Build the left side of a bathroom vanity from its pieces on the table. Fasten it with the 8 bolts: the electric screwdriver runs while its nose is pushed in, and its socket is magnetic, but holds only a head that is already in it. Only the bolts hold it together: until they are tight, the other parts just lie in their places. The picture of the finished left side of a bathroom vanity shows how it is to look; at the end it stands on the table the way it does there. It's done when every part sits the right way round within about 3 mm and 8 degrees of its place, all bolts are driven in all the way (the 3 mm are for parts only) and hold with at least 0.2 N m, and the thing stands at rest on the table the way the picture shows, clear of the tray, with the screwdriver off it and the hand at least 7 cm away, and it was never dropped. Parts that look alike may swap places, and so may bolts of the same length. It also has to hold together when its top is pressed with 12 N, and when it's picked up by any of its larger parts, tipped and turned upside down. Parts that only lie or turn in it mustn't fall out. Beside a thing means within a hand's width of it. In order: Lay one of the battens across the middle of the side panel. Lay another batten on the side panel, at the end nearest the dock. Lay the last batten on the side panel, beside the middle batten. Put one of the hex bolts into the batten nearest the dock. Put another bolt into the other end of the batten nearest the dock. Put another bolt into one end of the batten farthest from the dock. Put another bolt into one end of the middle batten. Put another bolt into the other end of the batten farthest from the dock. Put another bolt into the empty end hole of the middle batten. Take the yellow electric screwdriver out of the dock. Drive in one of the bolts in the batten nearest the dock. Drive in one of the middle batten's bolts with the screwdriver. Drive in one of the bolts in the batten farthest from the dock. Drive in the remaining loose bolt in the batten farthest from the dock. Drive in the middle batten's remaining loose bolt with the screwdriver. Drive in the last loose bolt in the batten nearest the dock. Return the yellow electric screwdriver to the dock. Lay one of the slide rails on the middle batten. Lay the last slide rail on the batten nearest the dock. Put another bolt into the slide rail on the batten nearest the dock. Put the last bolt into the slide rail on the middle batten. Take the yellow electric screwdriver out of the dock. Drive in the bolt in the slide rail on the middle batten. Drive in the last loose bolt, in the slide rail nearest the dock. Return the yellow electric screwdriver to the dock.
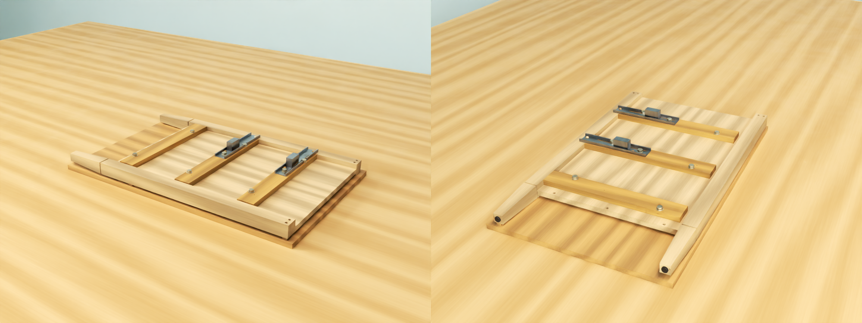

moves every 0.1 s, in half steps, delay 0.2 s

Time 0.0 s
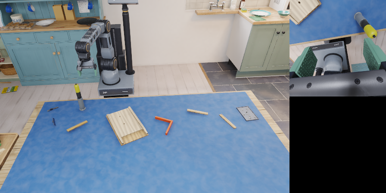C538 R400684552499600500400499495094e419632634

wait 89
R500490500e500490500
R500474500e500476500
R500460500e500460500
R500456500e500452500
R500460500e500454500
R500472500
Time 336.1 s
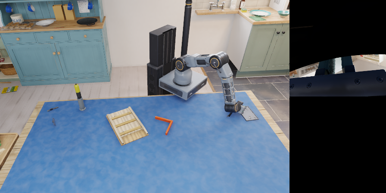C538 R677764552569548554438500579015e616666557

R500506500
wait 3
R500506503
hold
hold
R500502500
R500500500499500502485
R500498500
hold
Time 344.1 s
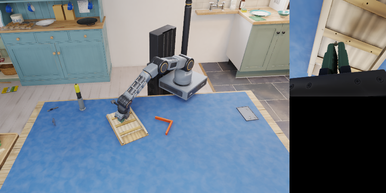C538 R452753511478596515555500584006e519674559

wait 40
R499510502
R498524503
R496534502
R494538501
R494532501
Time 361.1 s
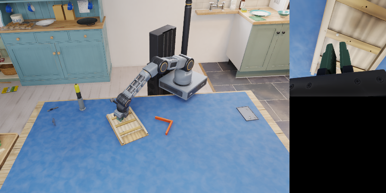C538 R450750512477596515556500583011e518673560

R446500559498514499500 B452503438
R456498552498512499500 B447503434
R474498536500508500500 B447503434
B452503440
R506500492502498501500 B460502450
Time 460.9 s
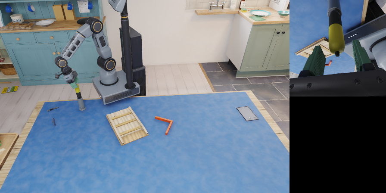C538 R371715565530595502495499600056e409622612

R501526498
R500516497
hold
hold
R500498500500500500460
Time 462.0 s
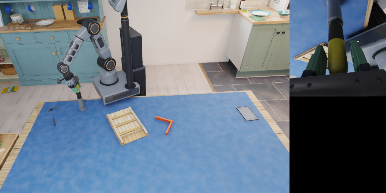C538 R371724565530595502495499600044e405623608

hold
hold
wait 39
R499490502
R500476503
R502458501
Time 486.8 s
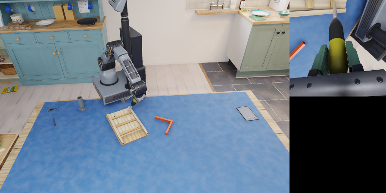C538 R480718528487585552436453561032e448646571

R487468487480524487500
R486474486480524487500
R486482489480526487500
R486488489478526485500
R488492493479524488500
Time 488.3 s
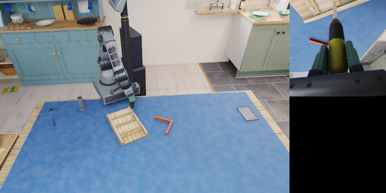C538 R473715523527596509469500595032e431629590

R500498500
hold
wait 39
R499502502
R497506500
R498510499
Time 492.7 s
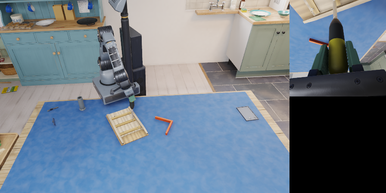C538 R473715524527596509469500595032e432629589

R500510500
R500510500
R500510500
R499510502
R499512502
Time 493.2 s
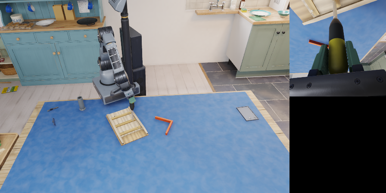C538 R473718524527596509469500595032e432629588

hold
hold
hold
R502508501
R502508501
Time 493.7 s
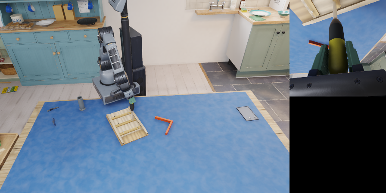C538 R473719523527596509469500595032e432629588

hold
R500508500
hold
R500508500
hold
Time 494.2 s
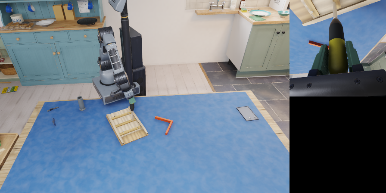C538 R473719524527596509469500595032e432630588

R499510502
hold
hold
R502508501
hold
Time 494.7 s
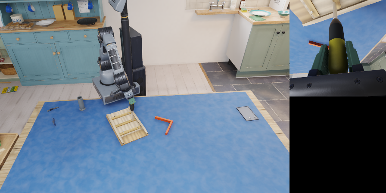C538 R473720524527596509469500595032e432630588

hold
hold
hold
hold
hold
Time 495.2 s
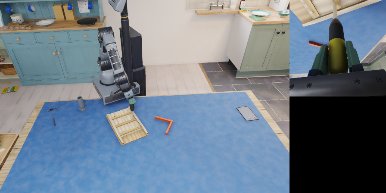C538 R473720524527596509469500595032e432630588

hold
R500508500
R500510500
hold
R502510501
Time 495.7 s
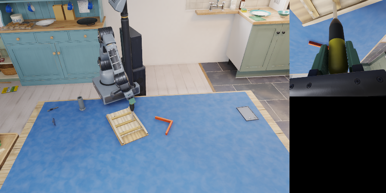C538 R473720524527596509469500595032e432630587

R502510501
hold
R500510500
R500512500
hold
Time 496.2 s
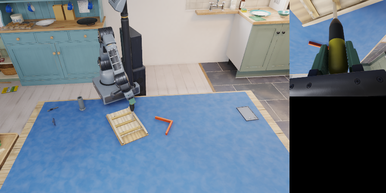C538 R473720524527596509469500595032e432630587

hold
hold
hold
hold
hold
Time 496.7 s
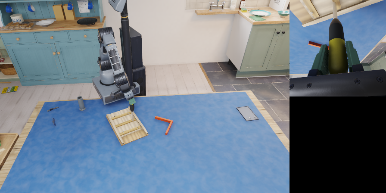C538 R473721523527596509469500595032e432630587

hold
hold
R502512501
hold
R502512501
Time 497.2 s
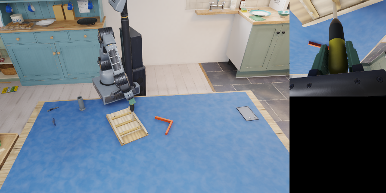C538 R473721523527596509469500595032e432630587

R502510501
hold
hold
R502512501
hold
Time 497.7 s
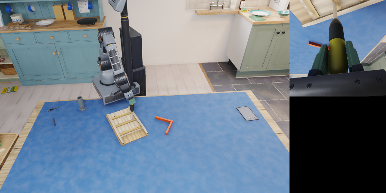C538 R473721523527596509469500595032e432630587

hold
hold
hold
hold
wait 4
R502510501
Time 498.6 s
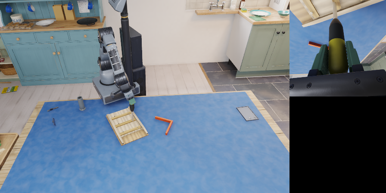C538 R473721523527596509469500595032e433630587

R502506501
R502502501
R502498501
R504498498504500501500
R507500488510500503500
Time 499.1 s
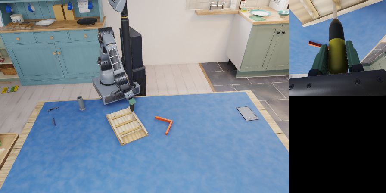C538 R473720523527596509469500595032e432630587

R511504476518500504500
R513506464523500506500
R514508460527500508500
R514510460527502508500
R513512462525502507500
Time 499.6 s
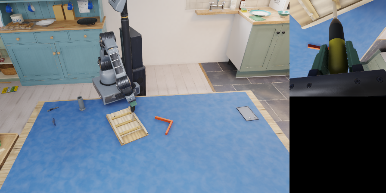C538 R475720519522595520469488594032e435635579

R513516462525500507500
R511518463525500507500
R510518467522500507500
R508516473518502506500
R505514481512502504500
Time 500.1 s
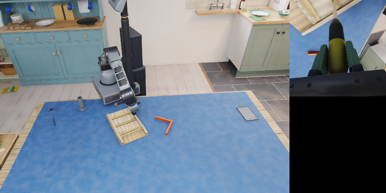C538 R479723507515588545472460587032e441653562

R501510488509500502500
R502504494
R501500498
R500496503
hold
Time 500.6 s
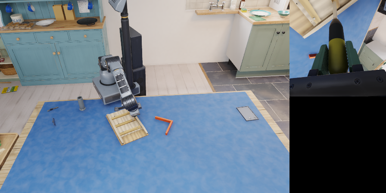C538 R480725503512584553473451583032e444666554

R500496500
hold
R500496500
hold
hold
hold
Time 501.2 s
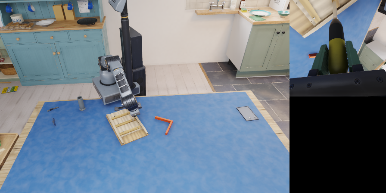C538 R480725503513584553473452583032e444666555

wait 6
R500492500
R500480500
R500464500498498499500
R503452502492496497500
R506448502485492493500
R507452501480488489500
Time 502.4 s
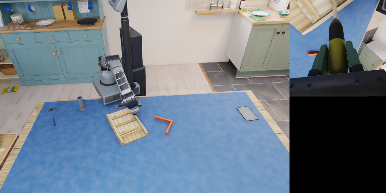C538 R480721503513584552473452584032e444664555

R506462502476486489500
R506472505473484486500
R505480509473484486500
R502488507474486487500
R502496504477488490500
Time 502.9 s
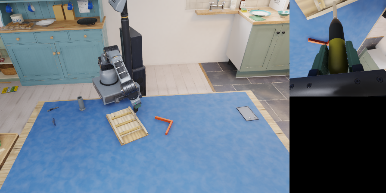C538 R482710504517592534458475587032e442652563

R500502503479490491500
R500510503483490492500
R499518504488492493500
R500524503491494495500
R499522502494498498500
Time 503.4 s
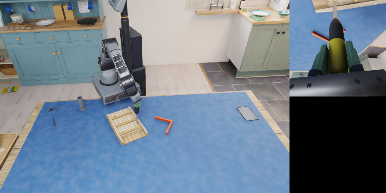C538 R482711505522596519447496585032e440642571

R500514500
R500506500
hold
hold
hold
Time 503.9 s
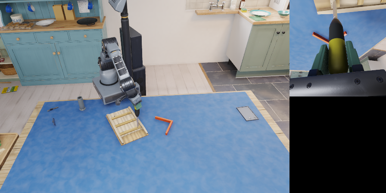C538 R483716505523596516446500584032e439642572

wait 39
R499500502
R500506503
R500510503
R500510503
R500510500
R500510500
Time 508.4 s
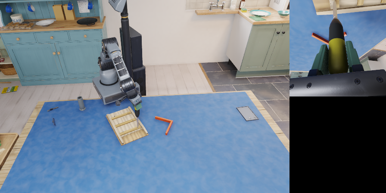C538 R483717505523596516446499584032e440642572

R500512500
R499514502
R499510502
hold
hold
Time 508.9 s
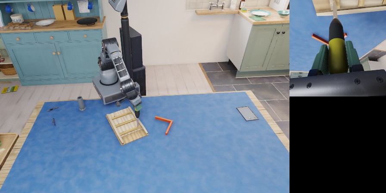C538 R483719505523596515446500584032e440642571

R502510501
R500514500
R502508501
R499508502
hold
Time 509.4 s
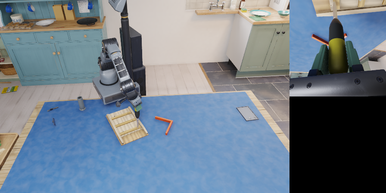C538 R483719505523596515446500584032e440642571

R499510502
R502510501
hold
R502510501
hold
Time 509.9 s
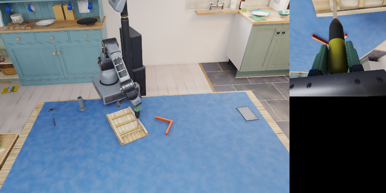C538 R483720505523596515446500584032e440642571

R499510502
hold
hold
hold
hold
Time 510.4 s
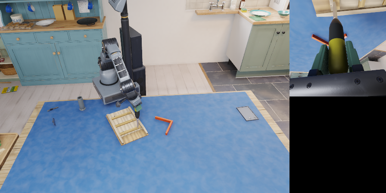C538 R482720505523596515446500584032e440642571

hold
R502510501
R502512501
hold
R499512502
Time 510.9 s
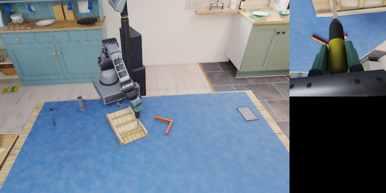C538 R483720505523596515446500584032e440642571

R499512502
R502512501
R502512501
R502514501
hold
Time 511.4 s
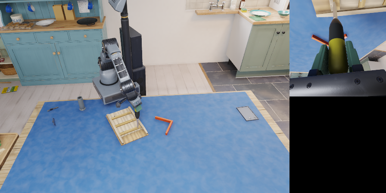C538 R483720505523596515446500584032e440643571

hold
hold
hold
hold
hold
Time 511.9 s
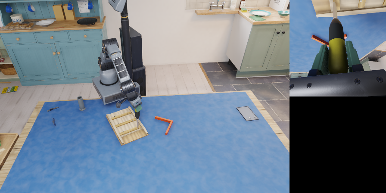C538 R483721505523596515446500584032e440643571

hold
R500514503
hold
hold
hold
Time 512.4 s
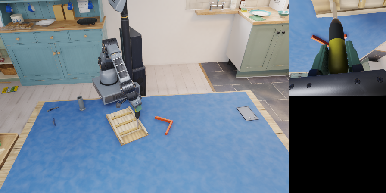C538 R483721505523596515446500584032e440643571

hold
hold
hold
R500514500
hold
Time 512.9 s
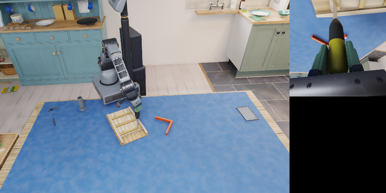C538 R483721505523596515446500584032e440643571

hold
hold
hold
hold
hold
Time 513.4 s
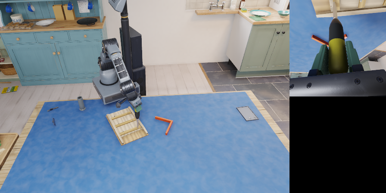C538 R483721505523596515446500584032e440643571

hold
hold
hold
hold
hold
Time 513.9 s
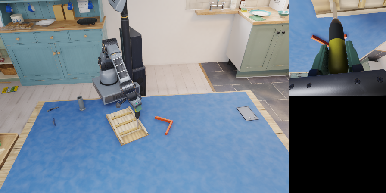C538 R483721505523596515446500584032e440643571

R502512501
R500506503
R500502503
R500500503
R499500504498500499500
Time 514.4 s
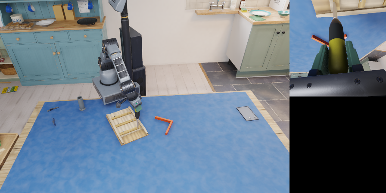C538 R483720505523596515446500584032e440643571

R492502514492500494500
R484502523486500489500
R480504532480500487500
R479506537478500485500
R477508538478500485500
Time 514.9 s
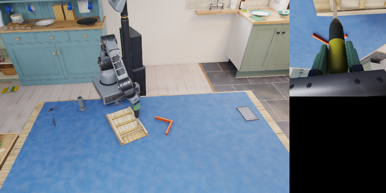C538 R480720509528596507446510584032e438638576

R479512537480500484500
R479516537480500484500
R479516537480498484500
R478516531481498488500
R483514525486500492500
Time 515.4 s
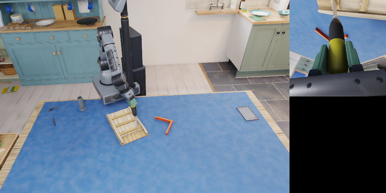C538 R475723519542590487449536578032e431629589

R486512517491500493500
R490510513495500496500
R495504506
R499500502502500501500
R500498500
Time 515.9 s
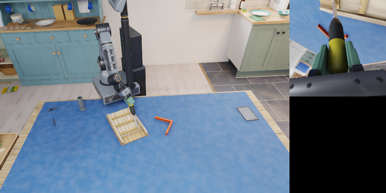C538 R471725524550583476452549573032e427626595

R501496498
hold
hold
hold
hold
